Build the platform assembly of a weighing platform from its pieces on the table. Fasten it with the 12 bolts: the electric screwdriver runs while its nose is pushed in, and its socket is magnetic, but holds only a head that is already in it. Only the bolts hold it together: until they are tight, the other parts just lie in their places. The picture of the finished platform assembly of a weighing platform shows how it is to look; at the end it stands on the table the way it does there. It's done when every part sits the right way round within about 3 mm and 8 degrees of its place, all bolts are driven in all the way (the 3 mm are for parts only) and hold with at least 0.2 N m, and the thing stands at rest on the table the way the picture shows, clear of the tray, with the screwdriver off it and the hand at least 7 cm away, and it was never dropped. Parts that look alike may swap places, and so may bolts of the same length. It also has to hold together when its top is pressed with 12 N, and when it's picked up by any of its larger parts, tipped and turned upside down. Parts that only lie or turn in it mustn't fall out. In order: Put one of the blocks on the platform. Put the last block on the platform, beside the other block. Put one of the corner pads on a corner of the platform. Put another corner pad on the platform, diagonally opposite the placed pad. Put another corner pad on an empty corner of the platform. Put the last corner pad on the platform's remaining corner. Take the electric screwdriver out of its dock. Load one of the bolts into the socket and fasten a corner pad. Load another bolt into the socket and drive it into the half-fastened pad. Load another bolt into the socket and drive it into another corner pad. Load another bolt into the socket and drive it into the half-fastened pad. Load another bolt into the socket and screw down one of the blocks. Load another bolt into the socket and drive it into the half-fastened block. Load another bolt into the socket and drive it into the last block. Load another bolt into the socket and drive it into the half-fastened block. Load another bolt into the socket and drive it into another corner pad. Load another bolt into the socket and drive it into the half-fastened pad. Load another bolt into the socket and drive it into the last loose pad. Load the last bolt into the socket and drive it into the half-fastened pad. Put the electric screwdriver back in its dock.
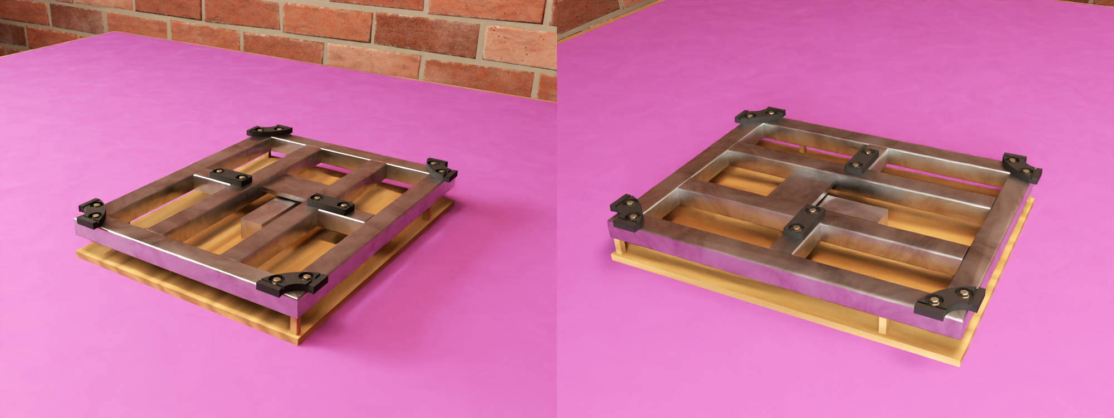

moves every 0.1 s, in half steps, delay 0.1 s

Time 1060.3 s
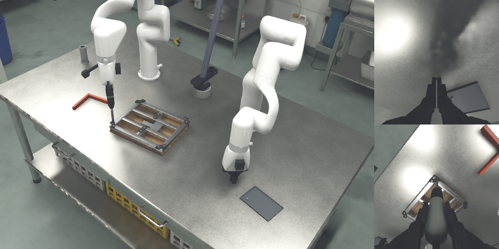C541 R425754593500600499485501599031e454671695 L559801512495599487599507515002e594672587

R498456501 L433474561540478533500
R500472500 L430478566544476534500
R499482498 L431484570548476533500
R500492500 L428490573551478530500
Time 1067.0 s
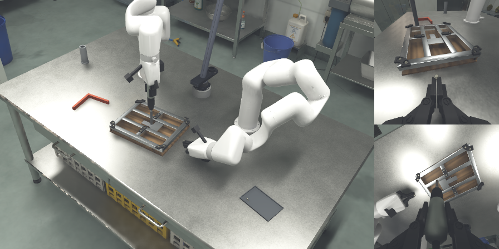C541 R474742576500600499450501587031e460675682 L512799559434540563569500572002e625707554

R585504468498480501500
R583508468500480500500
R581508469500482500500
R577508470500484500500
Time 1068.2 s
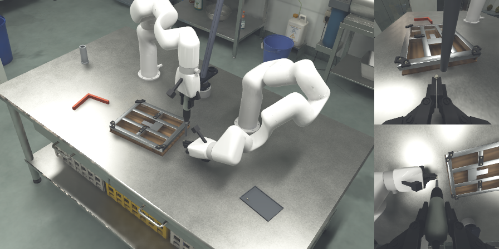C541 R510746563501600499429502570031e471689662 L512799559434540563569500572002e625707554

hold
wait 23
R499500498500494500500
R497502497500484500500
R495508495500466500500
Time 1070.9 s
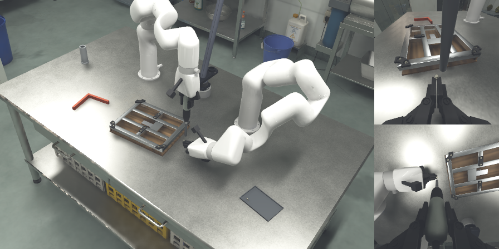C541 R509745562501600499428502569031e471689662 L512799559434540563569500572002e625707554

R494512491500444500500
R494516491500432500500
R494514493500432500500
R499506498500446500500 L500498500
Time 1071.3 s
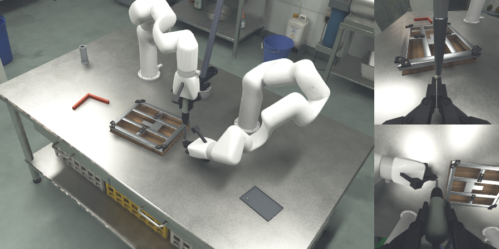C541 R508749561501600500407501537031e470691660 L512799559434540563569500572002e625707554

R502506499500462500500 Le494494500
R500506500500476500500
R498504501500488500500 L500500500
R500502500500508500500
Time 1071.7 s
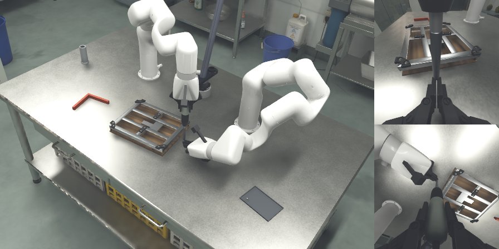C541 R508750560501600500400501507031e469691660 L511799559434540563569500572002e624707555

R500502500500536500500
R500500500500554500500
R502500501500560500500
R501502502500560500500
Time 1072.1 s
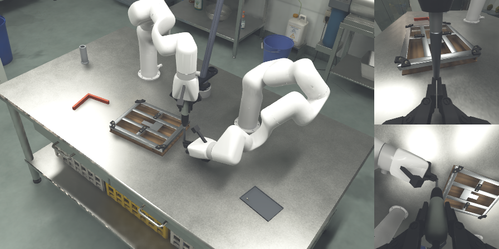C541 R508750560502600500404502528031e469691660 L512799559434541563569500572002e624707555

R499502502500558500500
R498502501500560500500
R499502498500558500500
R499502498500558500500
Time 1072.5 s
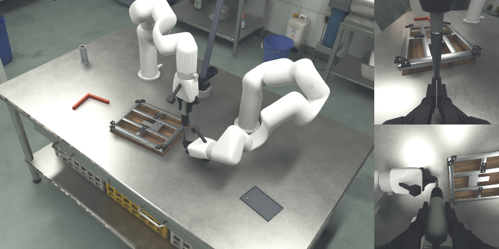C541 R508750561501600499427502568031e470690661 L512799559434541563569500572002e624706555

R502500499500558500500
R502500501500560500500
R501500502500558500500
R501502502500560500500
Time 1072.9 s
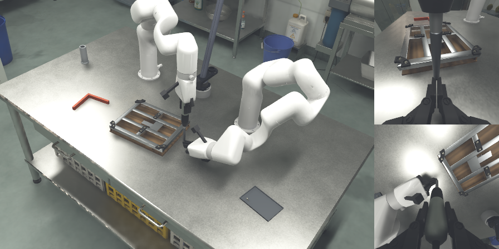C541 R508750561501600499463502593031e472690662 L512799559434541563569500572002e624706555

R498502501500560500500
R500502500500560500500
R500502500500558500500
R500502500500558500500
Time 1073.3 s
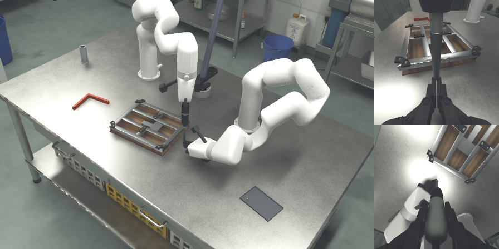C541 R508750561500600498509502600031e473690662 L512799559434541563569500572002e624706555

R500502500500558500500
R500502500500540500500
R500502500500510500500
R500504500500494500500
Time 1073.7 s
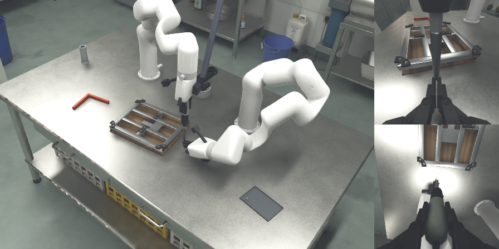C541 R508751561499600498546502589031e475690663 L512799559434541563569500572002e624706555

hold
R500504500499490498500
R500502500499474498500
R502502499500462500500
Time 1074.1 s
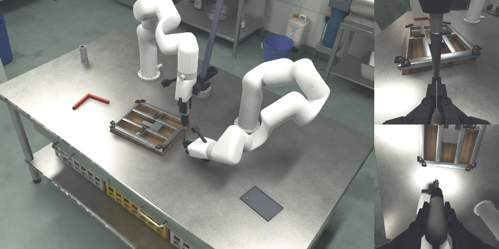C541 R508751561499600498542502591031e475690663 L512799559434541563569500572002e624706555

R502502499500458500500
R500504500499458498500
R498502501499458498500
R500502500500458500500
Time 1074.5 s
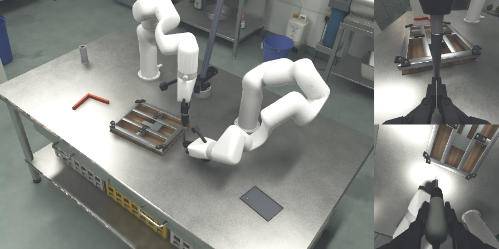C541 R508751561500600498514502599031e474690662 L512799559434541563569500572002e624706555

R502502499500458500500
R500504500500472500500
R500504500499494498500
R500502500499506498500
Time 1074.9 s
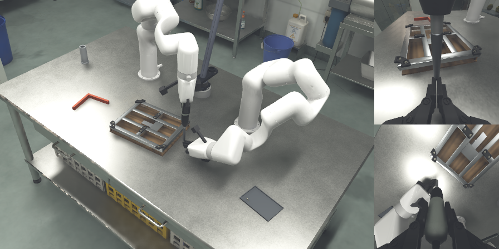C541 R508751561500600498487502599031e473690662 L512799559434541563569500572002e624706555

hold
R502502499500502500500
hold
R500504500
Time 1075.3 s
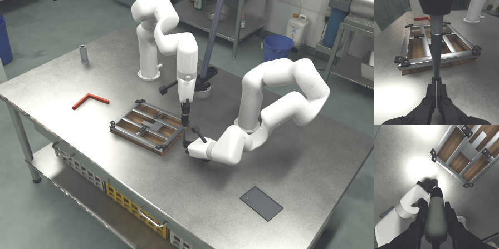C541 R508751561500600498489502599031e473690662 L512799559434541563569500572002e624706555

hold
R500500500499486498500
R500498500499466498500
R500498500500454500500
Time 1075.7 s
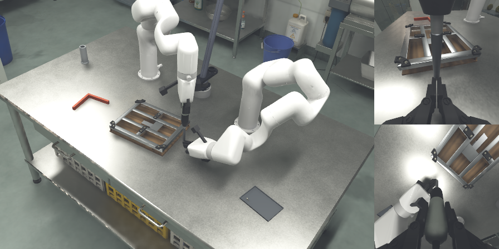C541 R508751561500600498482502598031e473690662 L512799559434541563569500572002e624706555

R500498500500450500500
R499498498500450500500
R498498499499450498500
R499500498499450498500
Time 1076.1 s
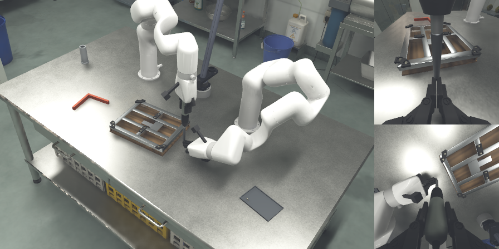C541 R508751561501600499447501585031e472690662 L511799559434541563569500572002e624707555

R502500499500450500500
R502500499500450500500
R500500500500450500500
R498500499500450500500
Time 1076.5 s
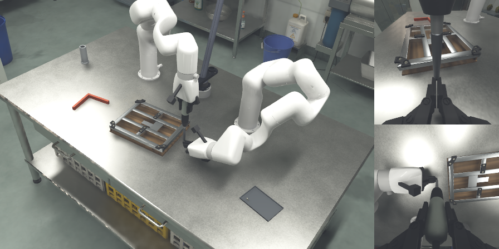C541 R508751561501600499419501559031e471690661 L512799559434541563569500572002e624707555

R500500500500448500500
R500500500500452500500
R500500500500452500500
R499502498500466500500
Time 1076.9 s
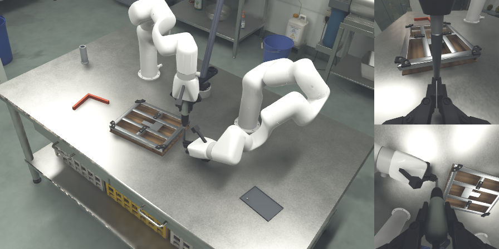C541 R508751561501600500403501524031e469691660 L511799559434541563569500572002e624706555

R499502498500494500500
R500502500500508500500
hold
R500502500498512501500
